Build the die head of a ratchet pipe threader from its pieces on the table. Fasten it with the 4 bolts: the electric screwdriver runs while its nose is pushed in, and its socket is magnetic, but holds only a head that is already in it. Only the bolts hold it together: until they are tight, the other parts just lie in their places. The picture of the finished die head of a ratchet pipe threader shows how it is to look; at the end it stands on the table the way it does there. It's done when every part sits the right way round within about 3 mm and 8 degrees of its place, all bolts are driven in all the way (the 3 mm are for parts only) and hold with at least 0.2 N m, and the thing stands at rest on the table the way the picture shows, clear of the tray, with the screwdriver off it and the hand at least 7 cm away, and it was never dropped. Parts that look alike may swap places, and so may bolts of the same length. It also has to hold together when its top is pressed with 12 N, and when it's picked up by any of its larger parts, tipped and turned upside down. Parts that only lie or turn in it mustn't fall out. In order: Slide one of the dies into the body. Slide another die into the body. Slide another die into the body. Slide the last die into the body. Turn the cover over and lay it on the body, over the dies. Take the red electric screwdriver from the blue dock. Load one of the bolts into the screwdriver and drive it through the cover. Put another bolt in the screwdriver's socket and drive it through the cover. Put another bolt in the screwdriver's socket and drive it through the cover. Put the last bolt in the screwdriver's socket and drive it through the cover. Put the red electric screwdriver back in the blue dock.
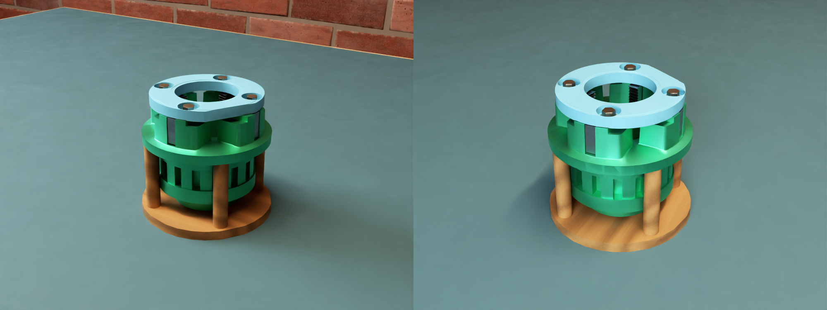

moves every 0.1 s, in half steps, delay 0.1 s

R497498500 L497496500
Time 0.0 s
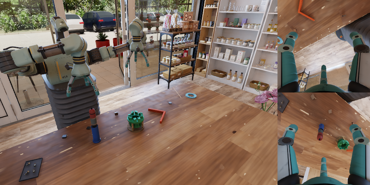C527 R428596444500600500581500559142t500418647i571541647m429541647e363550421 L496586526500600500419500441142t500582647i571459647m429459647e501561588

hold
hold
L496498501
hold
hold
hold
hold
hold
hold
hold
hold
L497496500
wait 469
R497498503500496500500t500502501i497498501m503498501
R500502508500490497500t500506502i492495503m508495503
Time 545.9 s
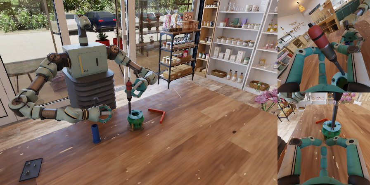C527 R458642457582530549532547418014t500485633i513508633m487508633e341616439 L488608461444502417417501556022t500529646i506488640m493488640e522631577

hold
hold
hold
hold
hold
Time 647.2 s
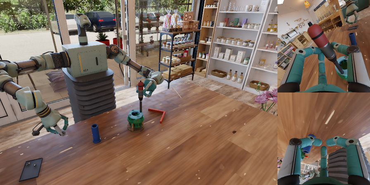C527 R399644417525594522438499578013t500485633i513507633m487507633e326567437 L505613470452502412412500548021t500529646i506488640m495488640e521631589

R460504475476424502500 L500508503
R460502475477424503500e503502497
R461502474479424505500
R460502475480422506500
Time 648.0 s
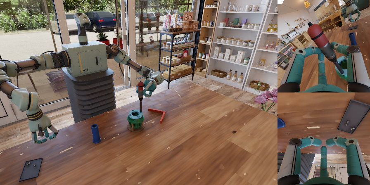C527 R384646407504599511400505491013t500485633i513507633m487507633e325567437 L505614470452502412412500548021t500529646i506488640m495488640e521631589

R460502475492422511500
R460506475494422511500
R460506475496422513500e507506496
R461510474497422514500
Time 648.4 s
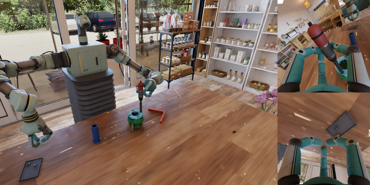C527 R376647401493600506417497445013t500485633i513507633m487507633e325567437 L505614470452502412412500548021t500529646i506488640m495488640e521631589

R460518475500422514500
R460526475502422516500e511516494
R460530475503422517500
R463536478506430517500 Lt500471486i489514491
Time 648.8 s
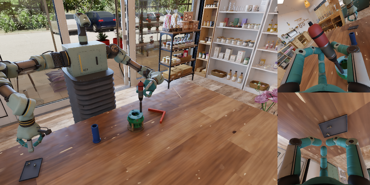C527 R368651396482598500453491412013t500485633i513507633m487507633e326568437 L505614470453502412412500547021t500530647i506488640m495488639e521631589

R466538481507438515500e515522493 Li489515490
R474540486506454511500
R484542490503470508500e508534494
R493532493500484503500
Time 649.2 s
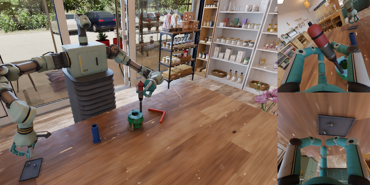C527 R362659392474596496489493401013t500485633i513507633m487507633e327572436 L505614470453502412412500547021t500529646i506488640m495488640e521632589

R497524500
R499514501
hold
hold
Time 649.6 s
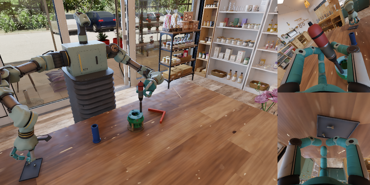C527 R362663391473596495494493400013t500485633i513507633m487507633e328576435 L505614470453502412412500547021t500530647i506488639m495488639e520631589

Li489514491
Li489515490
hold
hold
hold
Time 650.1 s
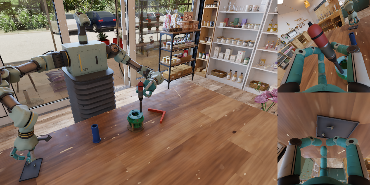C527 R362663391474596495493493400013t500485633i513507633m487507633e328576435 L505614470452502412412500548021t500529646i506488640m495488640e520631589

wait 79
R499498501501498501500
R499502501
R496504501501496501500
R494508500501496501500
R493508499501494501500
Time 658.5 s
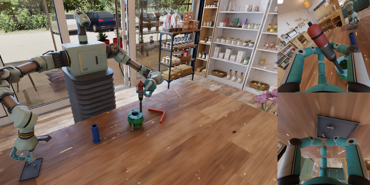C527 R362664391473596495495493400013t500485633i513507633m487507633e328576435 L505614470452502412412500548021t500529646i506488640m495488640e520631589

R494510497503494503500
R494510497503494503500
R494510497
R494508500501496501500
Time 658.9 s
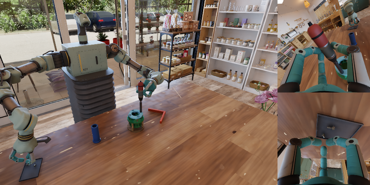C527 R360666391472596496499495400013t500485633i513507633m487507633e330577435 L505614470452502412412500548021t500529646i506488640m495488640e520631589

R494508500501494501500
R496508501503494503500
R494508500503494503500
R496508499501494501500
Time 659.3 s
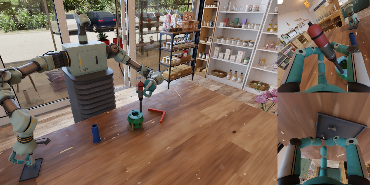C527 R359668390471596496502497400013t500485633i513507633m487507633e330578435 L505614470452502412412500548021t500529646i506488640m495488640e520631589

R496508499501494501500
R497508500
R496508501501498501500
R499510501
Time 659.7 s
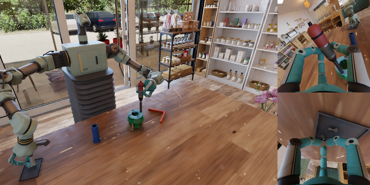C527 R358670390470595496505498400013t500485633i513507633m487507633e331579434 L505614470452502412412500548021t500529646i506488640m495488640e520631589

R499512501
R500512500
R499510501
R500508500
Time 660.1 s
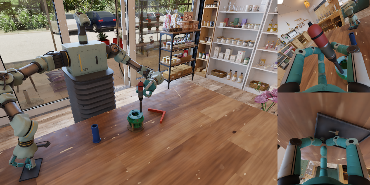C527 R358673390470595497506499400013t500485633i513507633m487507633e332581434 L505614470452502412412500548021t500529646i506488640m495488640e520631589

R499506501
R499496501 L500496503500500500500
hold
Ri502501502
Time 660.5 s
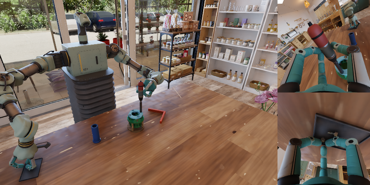C527 R358674389470595496506498400012t500485633i512507632m487507633e332582434 L505614470452502412412500548021t500529646i506488640m495488640e520631589

Ri501500501
hold
hold
Rt500503500i497499500m503498500
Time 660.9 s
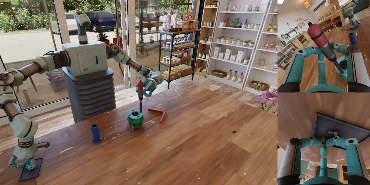C527 R358674389470595497506498400013t500485633i513507633m487507633e332581434 L505613470452502412412499548021t500529646i506488640m495488640e520630589

Rt500505500i496498500m504498500
Rt500505500i495497500m504497500
Rt500505500i496497500m504497500
R500496503t500505500i495497500m504497500
Rt500499500i500500499m505498500
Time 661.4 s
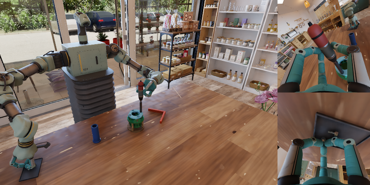C527 R358674389470595497505498400003t500490633i508505633m491505633e332581434 L505613470452502412412499548022t500529646i506488640m495488640e520630589

R500498503t500502498i497498497m502499498
Rt500506495i492495493m506497494
Rt500509493i488493490m510494490
R500498503t500509493i488492489m511494490
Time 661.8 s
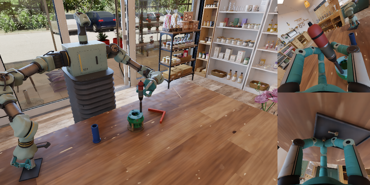C527 R358674389470595497506498400000t500491633i507505633m494503632e332581434 L505613470452502412412499548022t500529646i506488640m495488640e520630589

R500500503t500509494i488491490
hold
hold
hold
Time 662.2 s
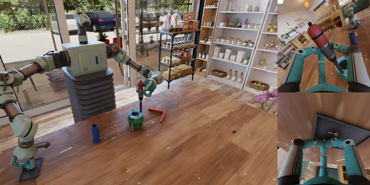C527 R358674389470595497506498400000t500492632i507506632m495503631e332581434 L505613470452502412412499548022t500529646i506488640m495488640e520630589

Rm510494491
hold
hold
hold
R499498501
hold
hold
hold
Ri488490490
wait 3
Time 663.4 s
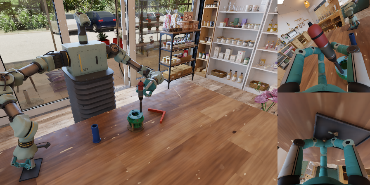C527 R358674389470595497506498400000t500492632i507505632m495503631e332581434 L505613470452502412412499548021t500529646i506488640m495488640e520630589

hold
hold
Ri489490489
hold
hold
hold
Rt500508495
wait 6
Ri489489489
R500496503
R500494503
R500486503
R499476501 Lt500472487
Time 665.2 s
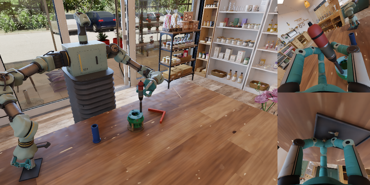C527 R358674390470595497506498400000t500492632i507505632m495503631e332581434 L505613470452502412412499548022t500529646i506488640m495488640e520630589

R500462503
R501450504500500497500
R511436511503500494500
R524428518504502490500
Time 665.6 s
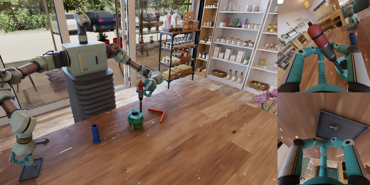C527 R358667390471596497506498400000t500492632i507505632m495503631e330578435 L505613470452502412412499548022t500529646i506488640m495488640e520630589

R543426531508502483500
R557432542511502477500
R573442551515502470500
R580454556517504469500
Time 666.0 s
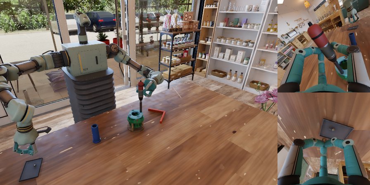C527 R367655395481598502505503400000t500492632i507505632m495503631e326572436 L505613470452502412412499548022t500529646i506488640m495488640e520630589

R586466561519504466500i489489488
R589474564519502463500
R589480564519502460500
R586480561519504460500 L499498501
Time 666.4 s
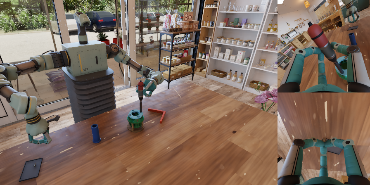C527 R383649407504599514505513401000t500492632i507505632m495503631e324572437 L505613470452502412412499548022t500529646i506488640m495488640e520630589

R588482561521504462500 L499494501
R591480561521504462500 L500490503
R594480564519504460500 L500482503
R593480565519504460500 L499472504
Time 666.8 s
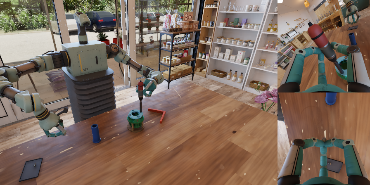C527 R401646418527593526507525403000t500492632i507505632m495503631e324576437 L505613470452503412412499548022t500529646i506488640m495488640e521630589

R594480567519504460500 L494458503
R597480567519502460500 L489456500500502500500
R596482565519502460500 L476452496500504500500
R591486564519504460500 L463456492500508500500
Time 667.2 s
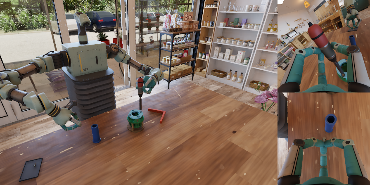C527 R419642430549580535513534407000t500492632i507505632m495503631e325582437 L504607470452502412412499548022t500529646i506488640m495487640e523627589

R590486565521504462500 L443458487499512499500
R591484567521504462500e531548497 L429464481499516501500
R591486567521502462500t500506497i492490491m507496494 L419468477500518500500
R591490567519504463500t500503499i495493494m504498497 L416470474500518500500
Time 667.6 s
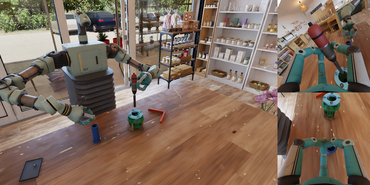C527 R437639442566561544520542411000t500492632i507505632m495503631e329590436 L493600467445502416416499555022t500529646i506488640m495487640e524624583

R589504564519504463500t500502500i496494496m503499498 L413470474500518500500
R588514561517504466500 L413472474500518500500
R578524554514502472500 L419474477500516500500
R568528547511502477500t500503499e552572512 L429480481500514500500
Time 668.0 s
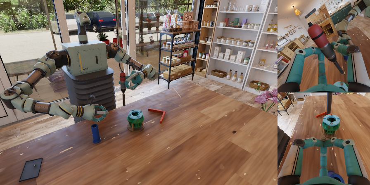C527 R453640454578539548528547416000t500491633i507504633m494503632e337602437 L478595462436502423423499564022t500529646i506488640m495487640e524623572

R553524538 L445488488500510500500
R540518528503502491500 L460496492500508500500
R527506518 L479500496
R516504513 L490504499
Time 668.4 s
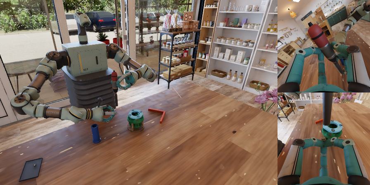C527 R463644460582530549532548418000t500491633i508504633m494503632e346612438 L468594459431503427427499569022t500529646i506488640m495487640e522623564

R507498507
hold
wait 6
Ri495495495 L497498503
hold
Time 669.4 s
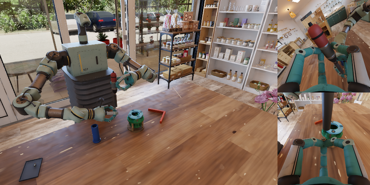C527 R465645461582530549532548418000t500491633i508504633m494503632e347614438 L467595459431503428428499569022t500529646i506488640m495487640e522624564

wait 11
Rt500502499
hold
hold
hold
hold
hold
hold
hold
hold
hold
hold
Ri494495495
hold
hold
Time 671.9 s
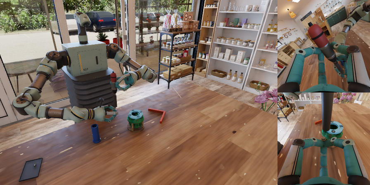C527 R465645461582530549532548418000t500491633i507504633m494503632e347614438 L467595459431503428428499569022t500529646i506488640m495487640e522624564

hold
hold
hold
hold
hold
hold
hold
hold
hold
hold
hold
hold
hold
hold
hold
hold
hold
hold
hold
hold
hold
hold
hold
hold
hold
hold
Ri494495494
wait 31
L499500504
L500506506
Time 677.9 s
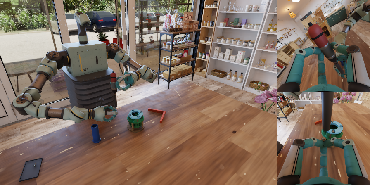C527 R465645461582530549532548418000t500491633i507504633m494503632e347614438 L467595459431503428428499569022t500529646i506488640m495487640e522624564

L500514508
L499518510
L499518510
L499514507
